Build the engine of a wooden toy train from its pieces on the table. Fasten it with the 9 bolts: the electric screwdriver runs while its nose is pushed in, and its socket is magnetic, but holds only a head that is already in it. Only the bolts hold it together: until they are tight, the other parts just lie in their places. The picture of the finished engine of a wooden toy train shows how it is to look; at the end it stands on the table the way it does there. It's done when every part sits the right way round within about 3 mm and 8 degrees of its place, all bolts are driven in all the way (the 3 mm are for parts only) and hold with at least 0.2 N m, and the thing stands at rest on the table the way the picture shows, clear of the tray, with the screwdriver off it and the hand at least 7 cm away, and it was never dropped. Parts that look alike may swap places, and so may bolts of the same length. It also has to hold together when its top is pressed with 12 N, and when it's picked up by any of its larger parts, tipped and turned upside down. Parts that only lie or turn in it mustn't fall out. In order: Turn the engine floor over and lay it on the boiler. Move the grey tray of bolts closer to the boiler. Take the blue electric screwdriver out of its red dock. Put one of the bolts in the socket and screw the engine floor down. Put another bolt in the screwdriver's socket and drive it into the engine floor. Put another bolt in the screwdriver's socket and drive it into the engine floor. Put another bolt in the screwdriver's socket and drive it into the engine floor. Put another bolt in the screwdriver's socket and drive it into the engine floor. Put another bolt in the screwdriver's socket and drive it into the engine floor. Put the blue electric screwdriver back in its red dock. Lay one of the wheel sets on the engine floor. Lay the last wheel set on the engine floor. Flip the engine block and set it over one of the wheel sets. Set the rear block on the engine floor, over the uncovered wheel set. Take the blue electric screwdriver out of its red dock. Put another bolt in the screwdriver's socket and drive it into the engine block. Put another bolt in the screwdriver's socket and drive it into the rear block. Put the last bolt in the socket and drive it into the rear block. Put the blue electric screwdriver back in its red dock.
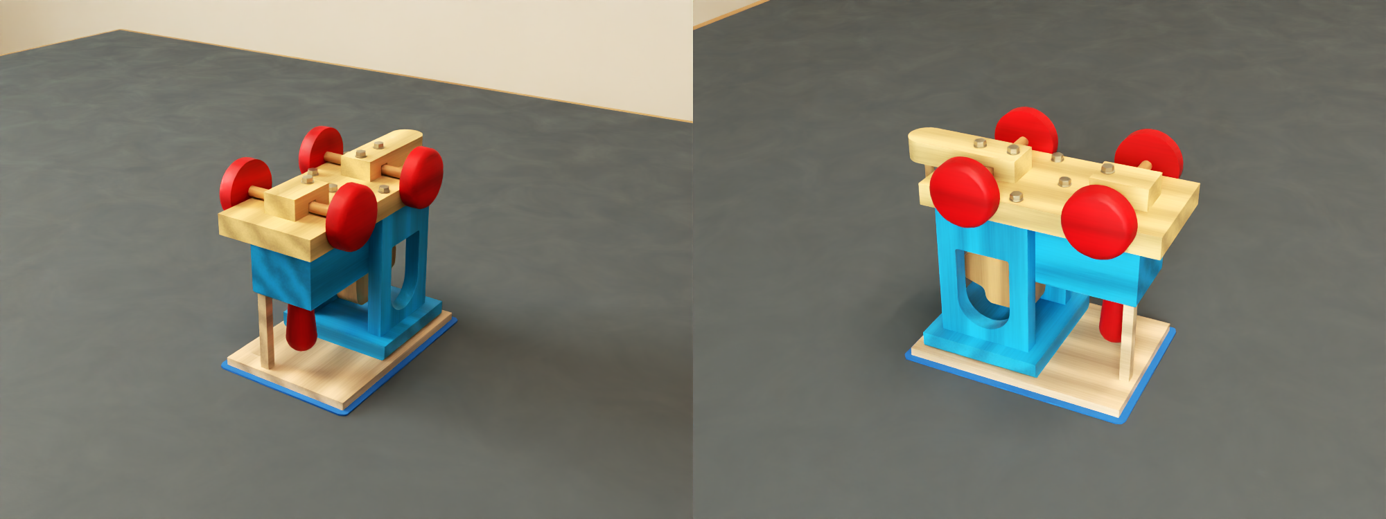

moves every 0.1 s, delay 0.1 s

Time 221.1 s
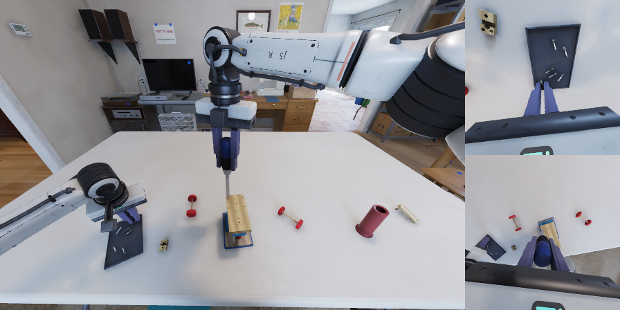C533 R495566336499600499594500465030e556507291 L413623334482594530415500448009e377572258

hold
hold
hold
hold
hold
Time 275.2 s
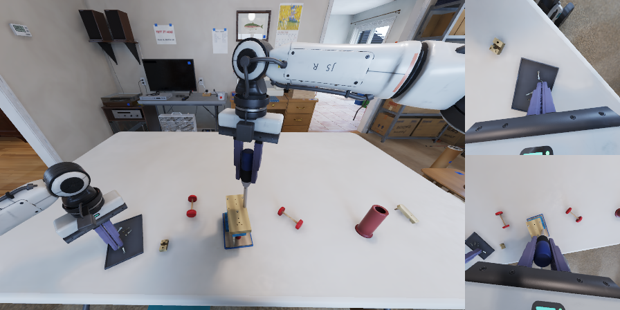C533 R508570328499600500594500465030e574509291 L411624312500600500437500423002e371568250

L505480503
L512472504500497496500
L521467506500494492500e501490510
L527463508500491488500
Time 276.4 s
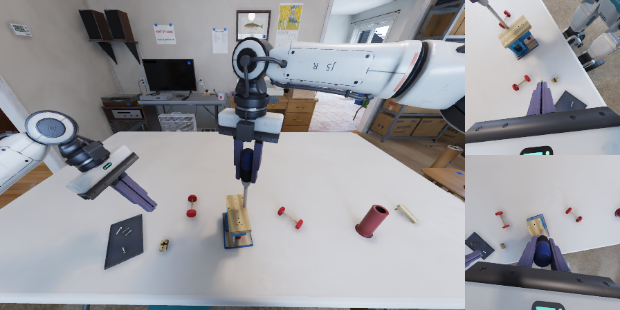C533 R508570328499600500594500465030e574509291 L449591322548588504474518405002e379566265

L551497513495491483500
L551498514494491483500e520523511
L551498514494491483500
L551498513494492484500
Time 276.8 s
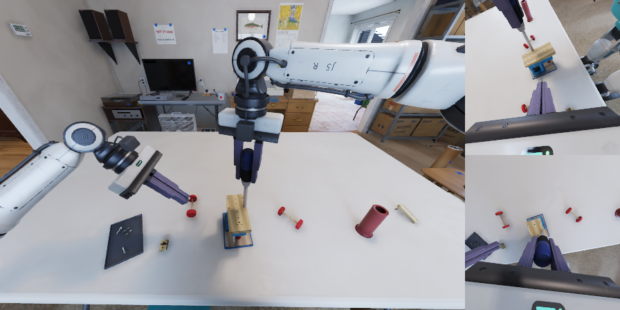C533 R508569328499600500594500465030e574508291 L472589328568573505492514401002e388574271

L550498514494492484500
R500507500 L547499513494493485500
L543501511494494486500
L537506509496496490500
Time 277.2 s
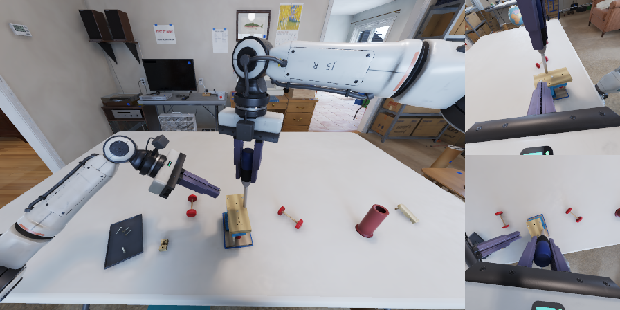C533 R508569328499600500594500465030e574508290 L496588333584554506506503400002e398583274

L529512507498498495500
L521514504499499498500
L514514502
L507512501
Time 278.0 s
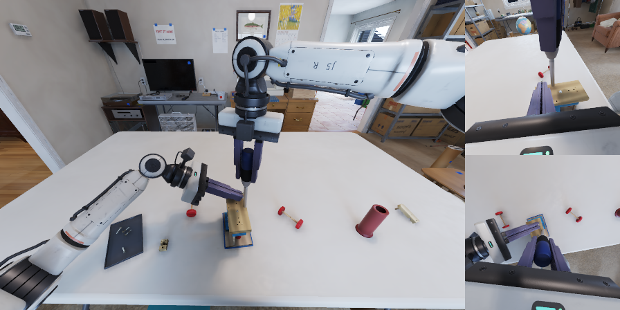C533 R508569328499600500594500465030e574508291 L507596335586550507508500400002e405588275

hold
hold
L500502500
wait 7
R500506500
R500503500
R500498500
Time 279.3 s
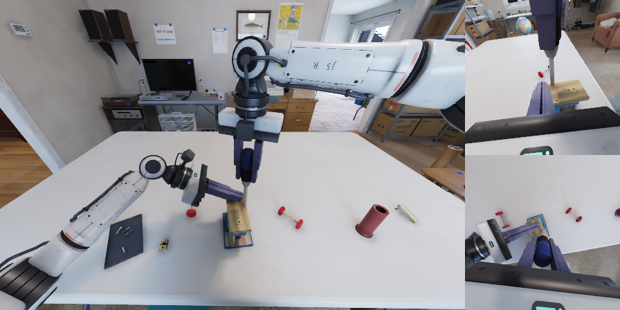C533 R508569328499600500594500465030e574508290 L507596335587550507508501400002e405588274

R499492500
R499485500 L500501500
R499474500 L499498500
R500471500 L497492499500500500500
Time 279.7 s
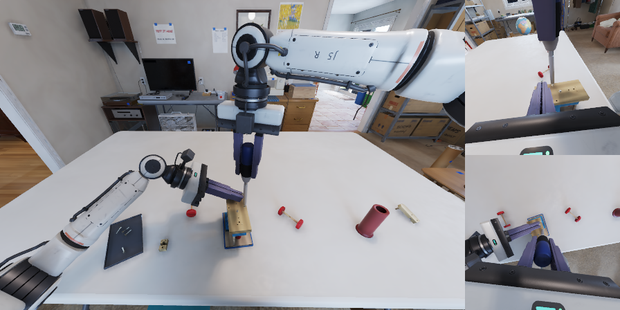C533 R508563328499600499594500465030e572506289 L507596335586550507508500400002e405588274

R498475495 L493487498501500497500
R495481487 L487487495501501494500
R491487479 L486491488500501492500
R488494474 L489496479500501491500
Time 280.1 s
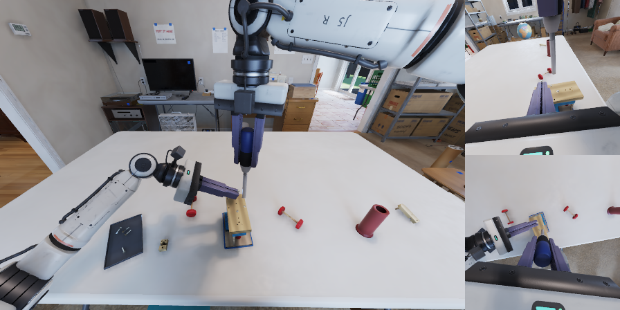C533 R506554323500600499594500465030e571502287 L502591332590543507507500400002e401589270

R486497471 L492500471501502491500
R486498469 L494501467501502490500
R487498469 L495501466500502490500
R488498469 L495501466500502490500
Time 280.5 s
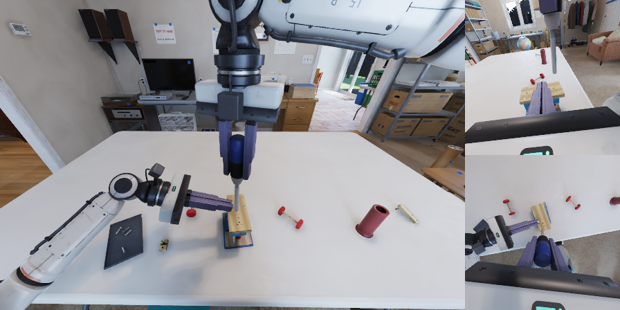C533 R500553310500600500594500465030e570498285 L499591318595530505505501400002e394595256

R489498472 L495501466501501490500
R490499478 L496502466501501490500
R492499486 L497503470500502491500
R496499493 L498502476500502492500
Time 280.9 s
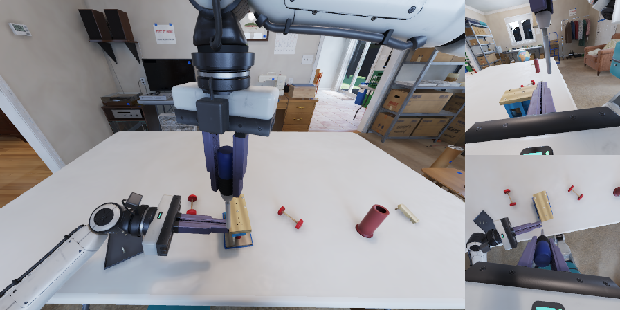C533 R496553300500600500594500465030e569496284 L497592304599516504504501400002e391600240

L499501484500501495500
L500500492
L501500497500501499500
hold
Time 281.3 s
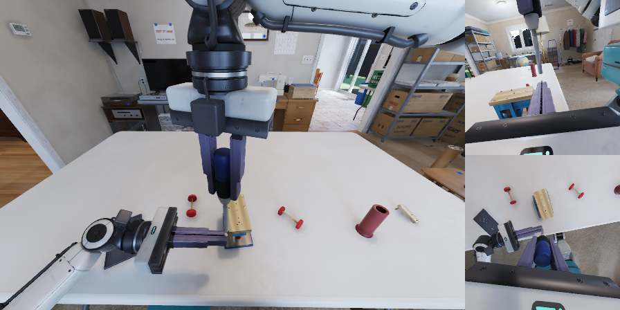C533 R496553299500600499594500465030e569496284 L497592300599511503503501400002e391601235

hold
hold
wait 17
R500502500
R500506500
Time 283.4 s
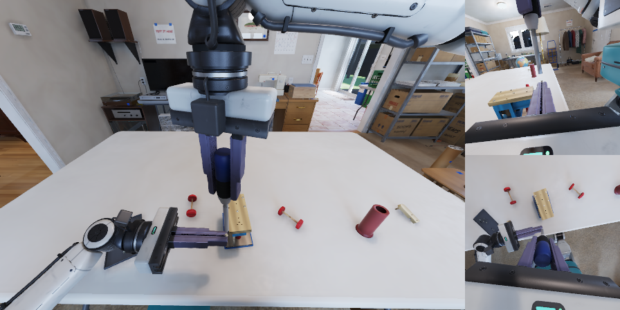C533 R496553299500600499594500465030e569496284 L497592300599511503503501400002e391602235

R500508500
R500508500
R500506500500498500500
R499505500501495500500
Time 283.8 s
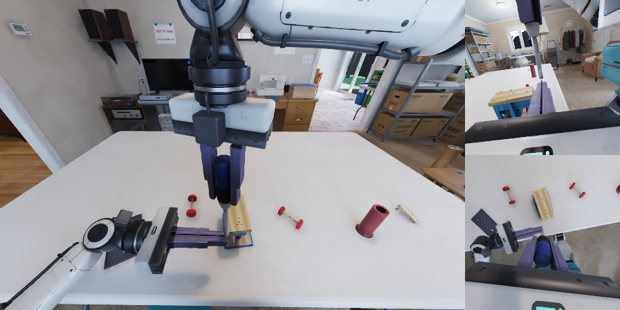C533 R496557299500600499594500466030e569498285 L497592300599511503503501400002e391602235

R499503500501488500500
R500501500500479500500 L500499500
R501500500500474500500
R501501500500472500500
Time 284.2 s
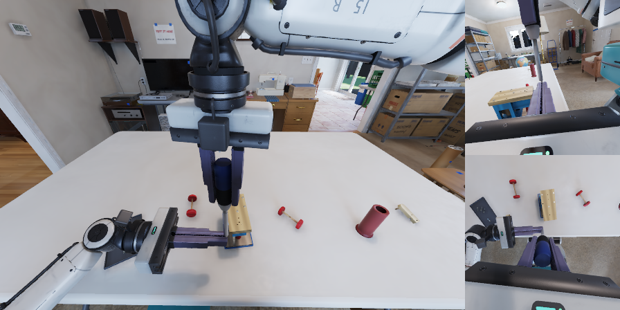C533 R495558299499600500600500494030e569500286 L497592300599511503503501400002e391601235

R501501499500472499500
R501501500500472499500e500505503
R501500500500472500500
R501500501500472500500
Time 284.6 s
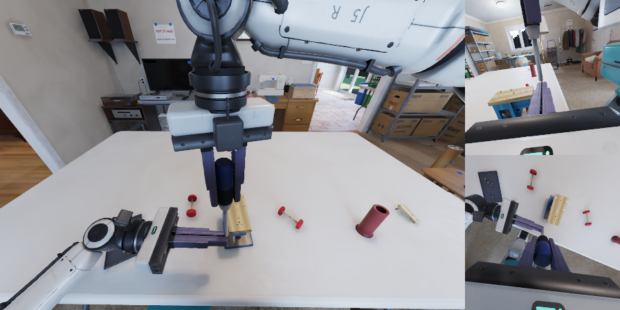C533 R496557299500600500593500536030e570503288 L497592300599511503503501400002e391601236

R500501501500472499500
R499501500500472499500
R500501499500483500500
R500500499500501500500
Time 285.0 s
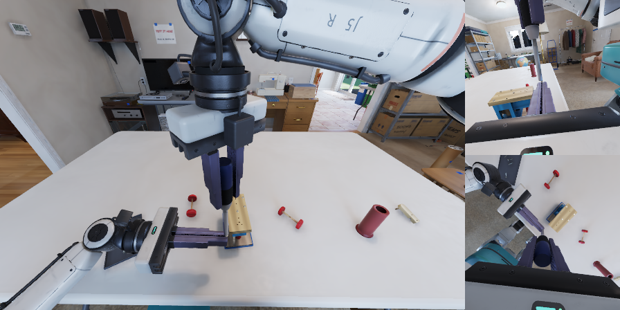C533 R496558299500600500574500567030e569506290 L497592300599511503502501400002e391601235

R500500499499515500500
R500501498499523500500
R501501499500527500500
R501500500500529500500
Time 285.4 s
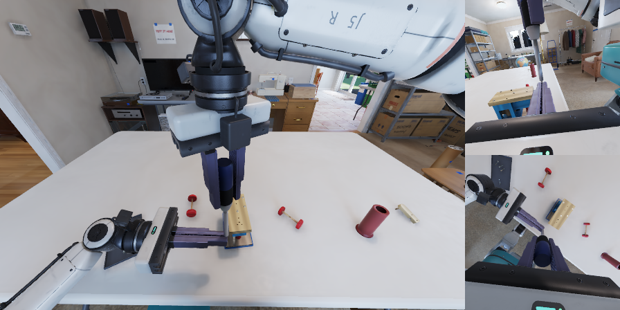C533 R496558299500600500593500537030e569504288 L497592300599511503503501400002e391601235

R500500500500529500500
R500501501500528499500
R499500500500528499500
R499500500500528499500
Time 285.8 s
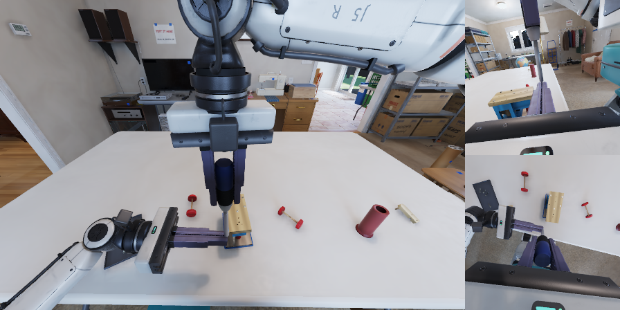C533 R496558299500600499600500499030e569501287 L497592300599511503503501400001e391602236

R499499500500526500500
R499500500500523500500
R500500500501516500500
hold
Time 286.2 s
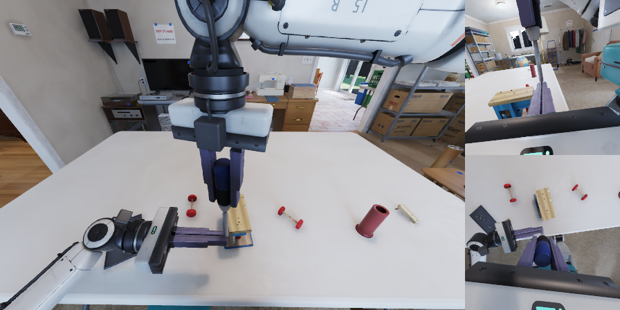C533 R495558299500600500594500466030e569498285 L497592300599511503503501400001e391602235

R500499500500501500500
hold
hold
hold
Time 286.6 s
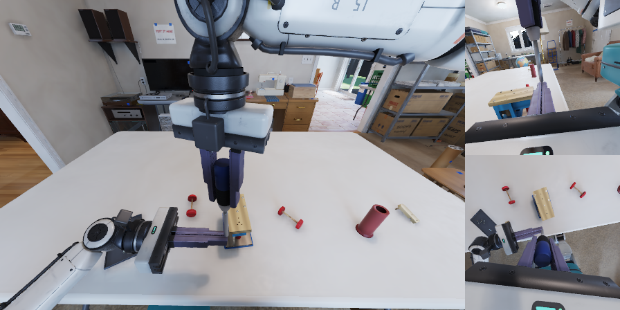C533 R495558299500600499594500465030e569498285 L497592300599511503503501400000e391602235

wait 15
L500500500500500500514
L500500500500500500509
hold
hold
hold
hold
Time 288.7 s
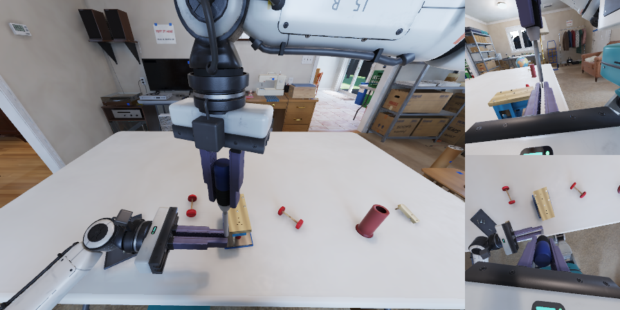C533 R495558300500600500594500465030e569498285 L497592300599511503503501400009e391602235

hold
L498500500
L496500500
R500498500 L491499500
R500497500 L485499500501500501500
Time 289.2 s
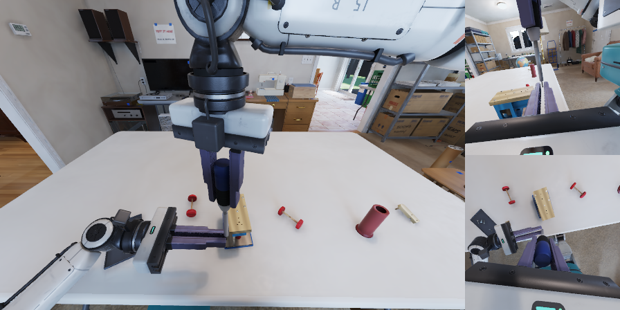C533 R495558300500600500594500465030e569498285 L495592300599511503503501400009e390601235

R500497501 L478502501502500505500
R500497503 L471505503505501510500
R500497509 L464510505508503517500
R500498517 L458515506511504524500
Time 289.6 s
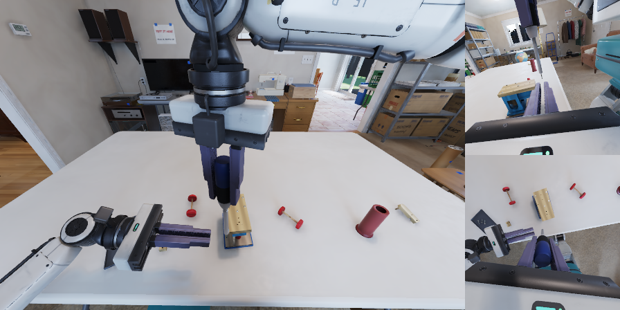C533 R495557301500600500594500465030e568498285 L483594301597525502500509400009e382593235

R501500525 L455518507513506528500
R501501532 L455518508513508529500
R501501536 L454518508512509530500
R501501536 L453518507511510531500
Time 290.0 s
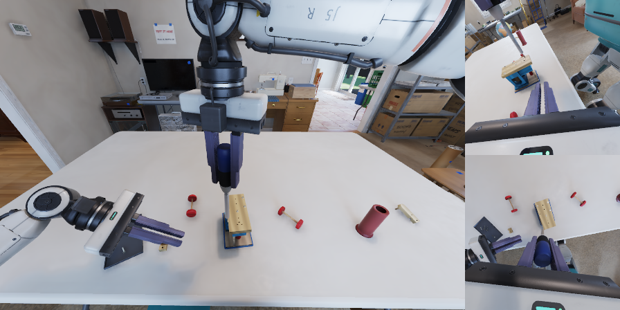C533 R496557314500600499594500465030e565501288 L462602304577564502482524405009e373579241

R502503531 L452517507510512531500
R501506525 L451516507509513530500
R501508517 L450515506507514530500
R500509508 L450514507505514530500
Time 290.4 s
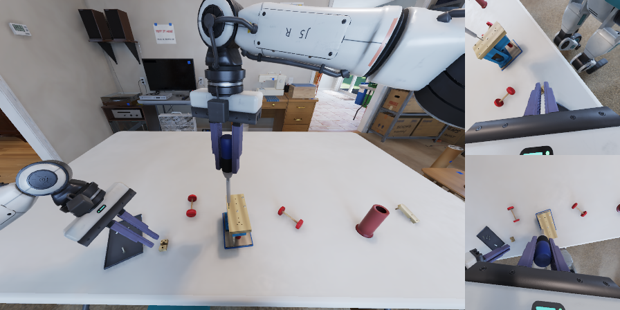C533 R496560326500600499594500465030e561505290 L441610307541591501453522415009e372571248

R500507503 L452514507504514528500
R500504501 L454513507503513526500e501489511
L460511506501510519500
L468508506500506512500
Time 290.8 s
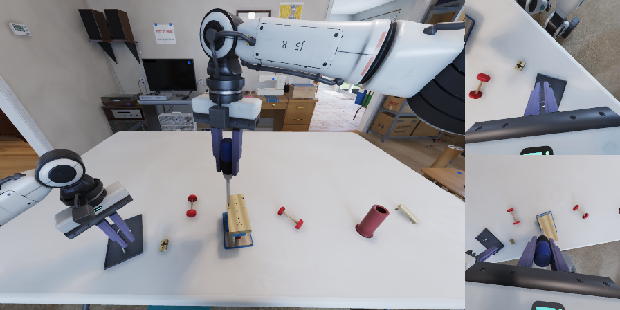C533 R496562327500600500594500465030e562506290 L420615310506600501433504426009e372567253

L480506504500503506500
L491503502
L497501501
hold
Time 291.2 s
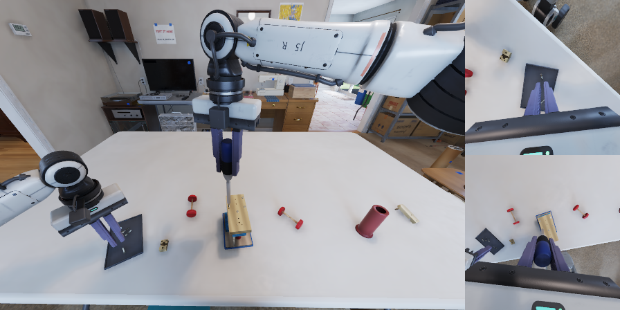C533 R496562327500600499594500465030e562506290 L415617312500600500431501428009e372567252

hold
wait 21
R500500500 L500501499
R500501500 L501503499
R500502500 L502505498
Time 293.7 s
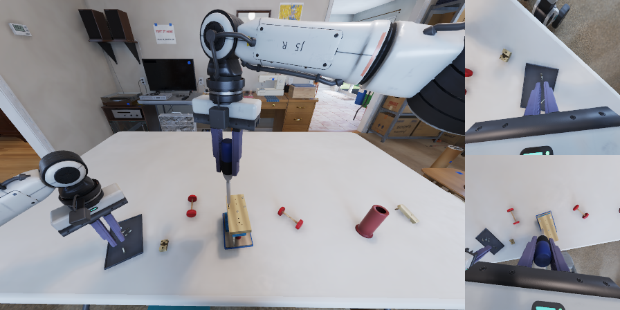C533 R496563327500600500594500465030e562506290 L415617311500600500431501428009e372567252

R500502500 L504508496e498499498
R500503500e500499499 L505509495
R500503500 L504509496
R500502500 L503509498
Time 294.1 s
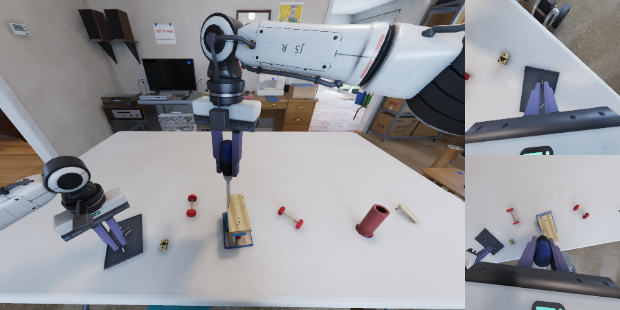C533 R496564327500600499594500465030e562506290 L416620310500600500431501428009e371567251

R500503500 L501509499
R500502500 L501508500
R500502500 L500505500
L499503500
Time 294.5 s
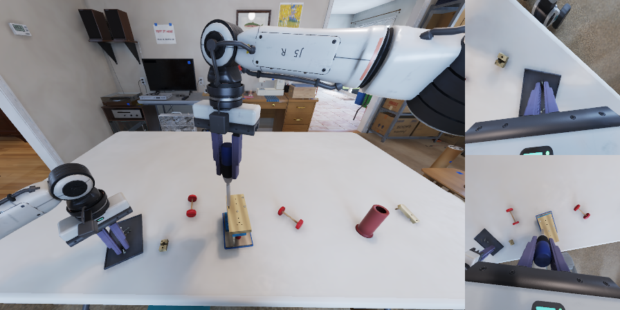C533 R496565327500600500594500465030e562506291 L417624310501600500431501428009e372568251

hold
hold
L500501500500500500491
hold
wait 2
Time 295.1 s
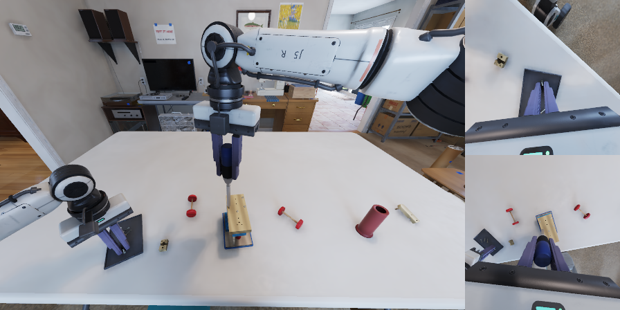C533 R496566327500600499594500465030e562506291 L417624310501600501431501428009e371568250

L500501500
hold
hold
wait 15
R500501500
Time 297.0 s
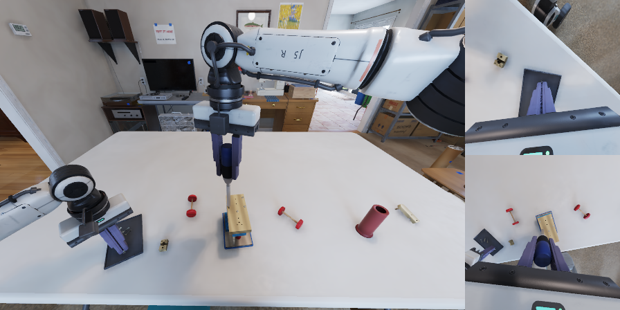C533 R496565327500600500594500465030e562506291 L417624310500600501431501428002e371568250

R500504500
R500507500
R500508500
R500509500
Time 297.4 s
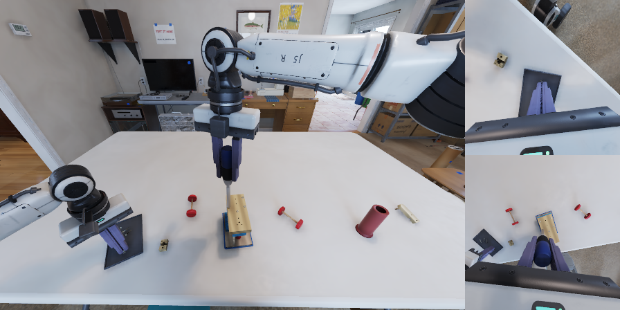C533 R496567327500600500594500465030e562507291 L417624310500600501431501428002e371568251

R500510500
hold
hold
R500508501
